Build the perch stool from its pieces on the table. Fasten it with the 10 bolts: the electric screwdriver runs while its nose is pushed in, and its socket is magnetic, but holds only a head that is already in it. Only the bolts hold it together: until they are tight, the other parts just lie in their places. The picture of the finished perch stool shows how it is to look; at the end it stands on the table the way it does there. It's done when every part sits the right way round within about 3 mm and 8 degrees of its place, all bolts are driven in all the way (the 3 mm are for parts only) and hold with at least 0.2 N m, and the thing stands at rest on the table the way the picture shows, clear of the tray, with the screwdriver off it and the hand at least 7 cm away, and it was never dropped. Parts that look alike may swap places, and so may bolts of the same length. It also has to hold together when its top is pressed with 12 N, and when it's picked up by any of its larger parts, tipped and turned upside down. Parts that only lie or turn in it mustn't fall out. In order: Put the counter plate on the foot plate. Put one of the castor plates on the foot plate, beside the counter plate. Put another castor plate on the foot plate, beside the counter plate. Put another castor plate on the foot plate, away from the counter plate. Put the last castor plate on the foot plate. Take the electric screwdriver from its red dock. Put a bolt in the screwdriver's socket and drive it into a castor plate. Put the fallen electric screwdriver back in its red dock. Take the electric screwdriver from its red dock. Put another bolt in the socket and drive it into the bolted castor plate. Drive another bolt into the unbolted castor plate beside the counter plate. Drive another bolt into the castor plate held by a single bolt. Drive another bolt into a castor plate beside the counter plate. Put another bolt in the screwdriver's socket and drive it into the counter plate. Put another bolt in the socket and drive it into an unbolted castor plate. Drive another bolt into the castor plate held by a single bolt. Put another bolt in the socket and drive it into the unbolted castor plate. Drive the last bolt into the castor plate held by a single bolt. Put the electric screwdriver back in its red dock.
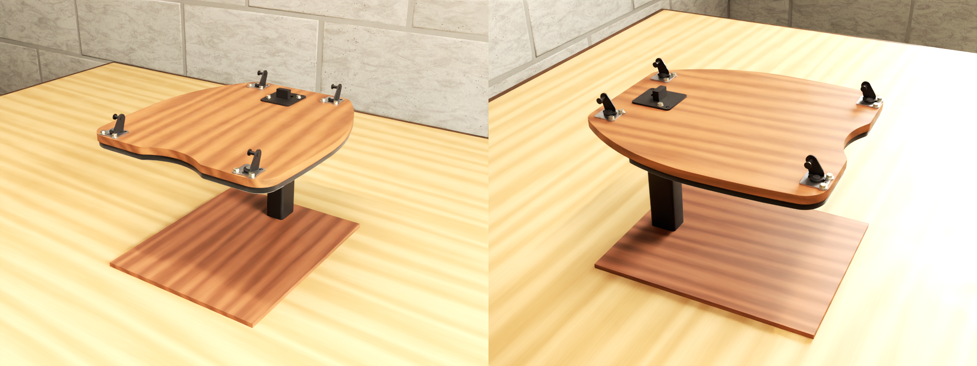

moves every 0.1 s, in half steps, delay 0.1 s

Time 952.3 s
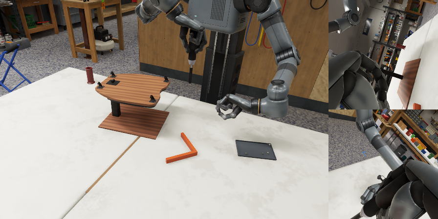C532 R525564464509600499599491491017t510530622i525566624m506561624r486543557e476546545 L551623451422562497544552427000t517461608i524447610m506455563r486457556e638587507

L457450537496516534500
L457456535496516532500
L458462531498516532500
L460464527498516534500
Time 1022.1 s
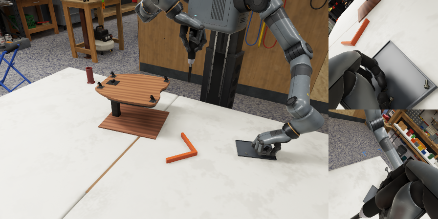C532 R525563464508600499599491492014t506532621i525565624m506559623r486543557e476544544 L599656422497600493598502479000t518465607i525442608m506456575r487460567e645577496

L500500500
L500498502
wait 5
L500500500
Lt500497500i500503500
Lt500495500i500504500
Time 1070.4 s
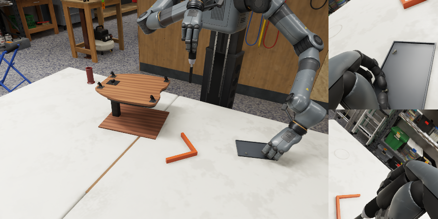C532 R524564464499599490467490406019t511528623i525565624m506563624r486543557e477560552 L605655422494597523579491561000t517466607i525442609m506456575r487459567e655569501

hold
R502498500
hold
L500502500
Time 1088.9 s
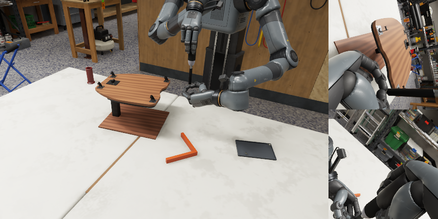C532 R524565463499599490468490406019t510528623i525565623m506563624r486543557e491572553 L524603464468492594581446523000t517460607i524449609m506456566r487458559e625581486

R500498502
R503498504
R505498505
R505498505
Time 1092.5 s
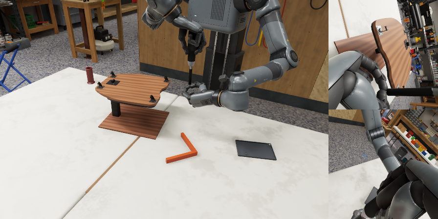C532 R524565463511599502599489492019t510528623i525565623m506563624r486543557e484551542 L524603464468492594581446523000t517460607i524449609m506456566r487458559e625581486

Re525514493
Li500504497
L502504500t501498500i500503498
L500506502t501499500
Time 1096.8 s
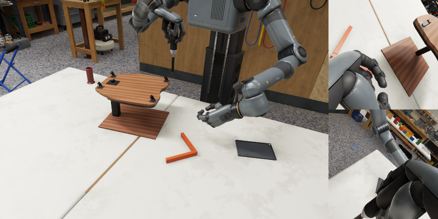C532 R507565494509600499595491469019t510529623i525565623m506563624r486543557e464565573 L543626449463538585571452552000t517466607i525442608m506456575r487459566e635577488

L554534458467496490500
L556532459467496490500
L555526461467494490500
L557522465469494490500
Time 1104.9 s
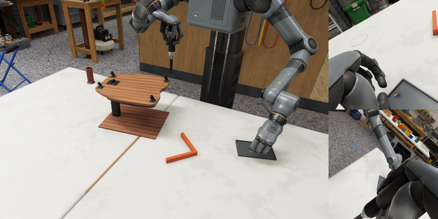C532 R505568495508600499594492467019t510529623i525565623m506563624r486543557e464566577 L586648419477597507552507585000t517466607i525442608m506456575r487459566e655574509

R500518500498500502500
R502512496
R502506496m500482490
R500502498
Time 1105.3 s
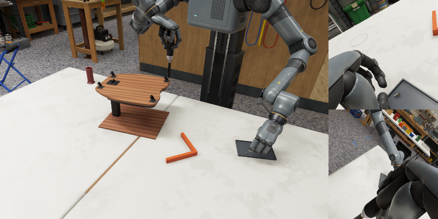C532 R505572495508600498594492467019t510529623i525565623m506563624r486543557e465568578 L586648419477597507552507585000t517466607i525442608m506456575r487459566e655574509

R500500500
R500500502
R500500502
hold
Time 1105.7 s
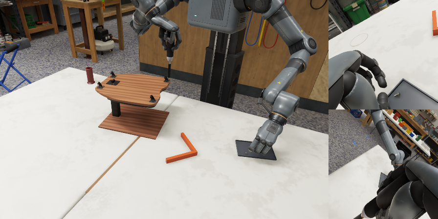C532 R505572495508600498594492467019t510529623i525565623m506563624r486543557e465568578 L586648420477597507552507585000t517466607i525442608m506456575r487459566e655574509

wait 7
R500498500
R502500500
R502502500
hold
R502500500i499485495
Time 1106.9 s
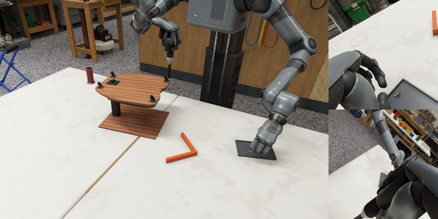C532 R505573495508600498594492467019t510529623i525565623m506563624r486543557e465568578 L586648419477597507552507585000t517466607i525442608m506456575r487459566e655574509

R502500500
R500500500
R500502500
hold
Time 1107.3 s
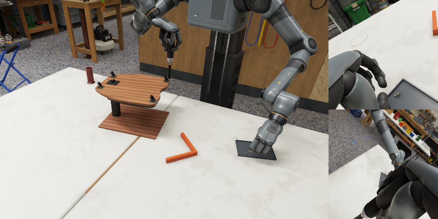C532 R505574495508600498594492467019t510528623i525565623m506563624r486543557e465568578 L586648420477597507552507585000t517466607i525442608m506456575r487459566e655574509

R500498500m500483491
R500498500
hold
hold
hold
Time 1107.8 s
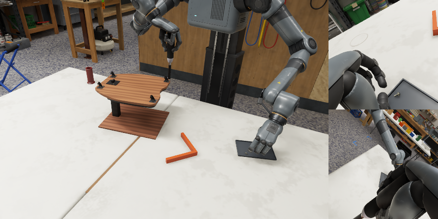C532 R505574495508600498594492467019t510529623i525565623m506563624r486543557e465568578 L586648419477597507552507585000t517466607i525442608m506456575r487459566e655574509

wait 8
R502498500
hold
R504498499
hold
R504498499
hold
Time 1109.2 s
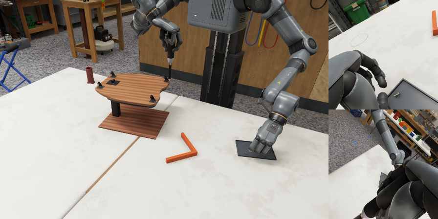C532 R506573495507600498594492467019t510528623i525565623m506563624r486543557e465568577 L586648420477597507552507585000t517466607i525442608m506456575r487459566e655574509

hold
R498500502
R496500503
R496500503
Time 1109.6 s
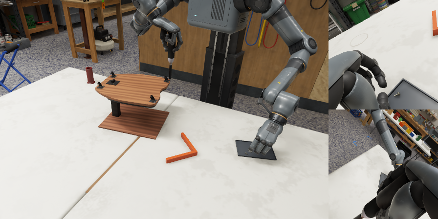C532 R506573494508600498594492467019t510529623i525565623m506563624r486543557e465568578 L586648420477597507552507585000t517466607i525442608m506456575r487459566e655574509

hold
R498502502
hold
hold
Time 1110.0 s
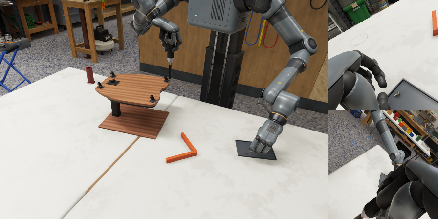C532 R506573495508600497594492468019t510529623i525565623m506563624r486543557e465568578 L586648420477597507552507585000t517466607i525442608m506456575r487459566e655574509

hold
hold
Re487486506
hold
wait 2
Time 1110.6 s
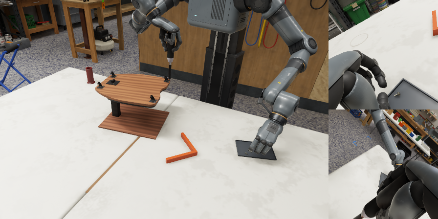C532 R505573495508600498594492468019t510529623i525565623m506563624r486543557e463566579 L586648420477597507552507585000t517466607i525442608m506456575r487459566e655574509

hold
R500498500
R500494500
R498494502
R498494504
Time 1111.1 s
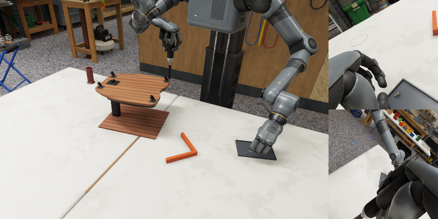C532 R505573495508600498594492467019t510529623i525565623m506563624r486543557e463566579 L586648419477597507552507585000t517466607i525442608m506456575r487459566e655574509

R497496506
hold
hold
hold
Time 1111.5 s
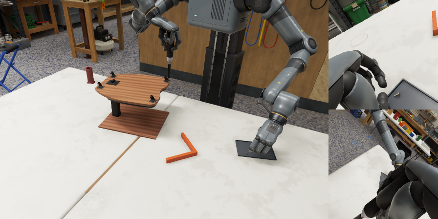C532 R505573496508600498594492467019t510529623i525565623m506563624r486543557e463566579 L586648420477597507552507585000t517466607i525442608m506456575r487459566e655574509

hold
hold
R502500500t509534486
R502502498
R502502498
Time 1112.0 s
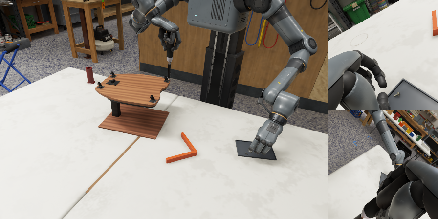C532 R505573495508600498594492467019t510529623i525565624m506563624r486543557e463566579 L586648420477597507552507585000t517466607i525442608m506456575r487459566e655574509

R502500498
R500498500
hold
hold
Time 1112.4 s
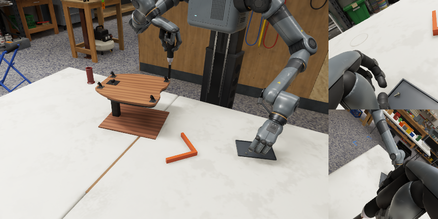C532 R505573495508600498594492467019t510528623i525565624m506563624r486543557e463566579 L586648419477597507552507585000t517466607i525442608m506456575r487459566e655574509

Rt508534486
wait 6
R502498500
hold
R502500498
hold
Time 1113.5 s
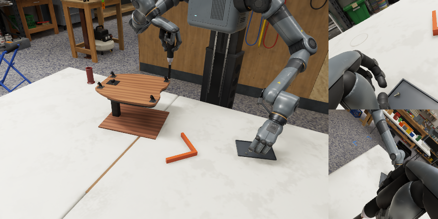C532 R505573495508600498594492467019t510529623i525565624m506563624r486543557e463566579 L586648420477597507552507585000t517466607i525442608m506456575r487459566e655574509

R500498498
R500498496
R502498496
hold
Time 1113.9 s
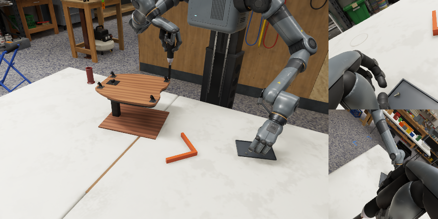C532 R505574494508600498594492467019t510528623i525565624m506562624r486543557e463566578 L586648420477597507552507585000t517466607i525442608m506456575r487459566e655574509

R500500498
R500502502
R500500504
R498500504
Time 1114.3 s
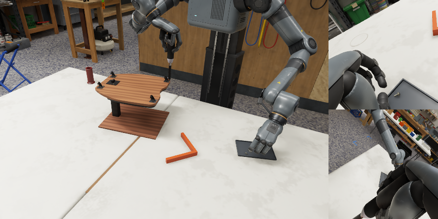C532 R506574494508600498594492467019t510528623i525565624m506562624r486543557e463566578 L586648419477597507552507585000t517466607i525442608m506456575r487459566e655574509

R500502504
R500502502
hold
R500500502
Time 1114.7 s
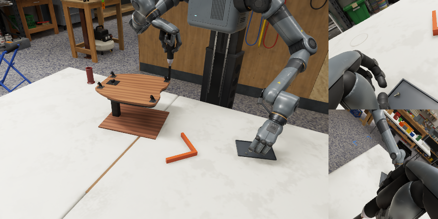C532 R505575495508600498594492467019t510529623i525565624m506563624r486543557e464567579 L586648420477597507552507585000t517466607i525442608m506456575r487459566e655574509

hold
hold
R500500500e492490503
hold
hold
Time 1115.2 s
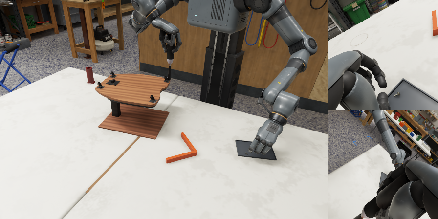C532 R505575495508600498594492467019t510529623i525565624m506563624r486543557e462566580 L586648420477597507552507585000t517466607i525442608m506456575r487459566e655574509

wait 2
R500504500
R500510500
R500514502
R500516502
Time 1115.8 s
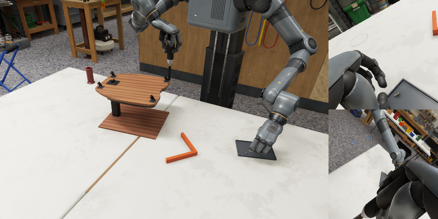C532 R505576495508600497594492467019t510529623i525565623m506563623r486543557e463566580 L586648420477597507552507585000t517466607i525442608m506456575r487459566e655574509

R500518500
R498520500
R498522500
R498524500t511536484i499487495m500485493
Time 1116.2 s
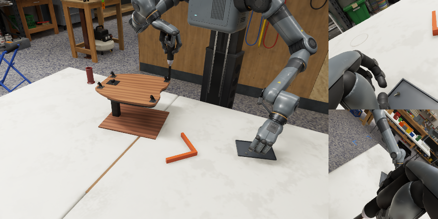C532 R506576495508600497594492467018t510529623i525565623m506562623r486543557e463566580 L586648420477597507552507585000t517466607i525442608m506456575r487459566e655574509

hold
R496526500i499487496
hold
R498526500502500498500
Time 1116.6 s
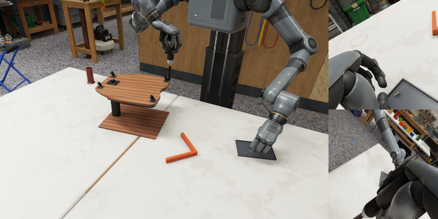C532 R506576495507600497594492468018t510529623i525565623m506563623r486543557e463566580 L586648420476597507552507585000t517466607i525442608m506456575r487459566e655574509

hold
hold
hold
hold
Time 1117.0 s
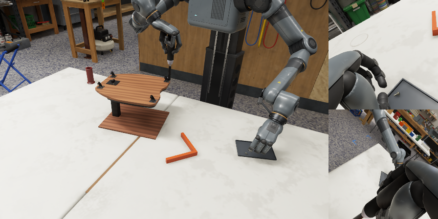C532 R506576495507600496594492467018t510529623i525565623m506562623r486543557e463566580 L586648420476597507552507585000t517466607i525442608m506456575r487459566e655574509

hold
hold
R498526500
hold
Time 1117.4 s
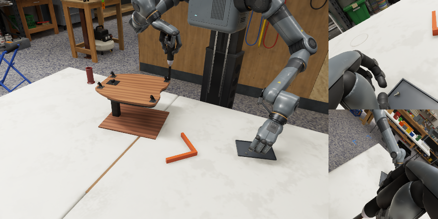C532 R506576495507600496594492467018t510529623i525565623m506562623r486543557e463566580 L586648420477597507552507585000t517466607i525442608m506456575r487459566e655574509

hold
hold
hold
R498526500
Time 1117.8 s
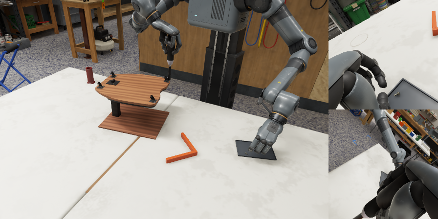C532 R506576495507600496594492467018t510529623i525565623m506562623r486543557e463566580 L586648420477597507552507585000t517466607i525442608m506456575r487459566e655574509

hold
hold
hold
R498526500
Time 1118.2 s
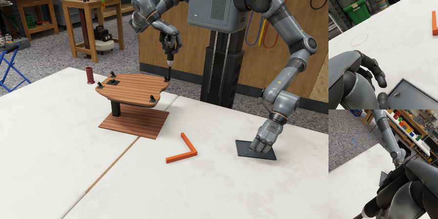C532 R506577495507600496594492467018t510529623i525565623m506563623r486543557e463566580 L586648420477597507552507585000t517466607i525442608m506456575r487459566e655574509

hold
hold
R498526498
hold
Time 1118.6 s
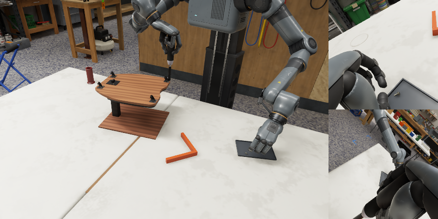C532 R506577495507600496594492467018t510529623i525565623m506562623r486543557e463566581 L586648420477597507552507585000t517466607i525442608m506456575r487459566e655574509

R498526500
hold
R498526500
hold
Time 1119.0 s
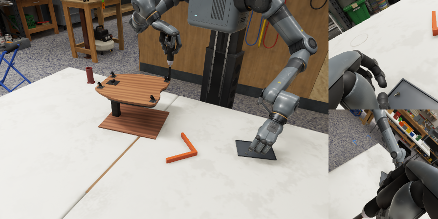C532 R506577495507600496594492467018t510529623i525565623m506562623r486543557e463567581 L586648420477597507552507585000t517466607i525442608m506456575r487459566e655574509

hold
R498528500
hold
R496526500
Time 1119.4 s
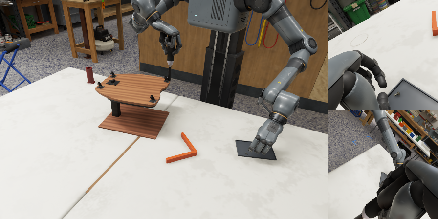C532 R506577495508600496594491468017t507530622i525564623m506563624r486543557e463567581 L587648420476597507552507585000t517466607i525442608m506456575r487459566e655574509

R496526500502502500500
hold
Rt512535485
hold
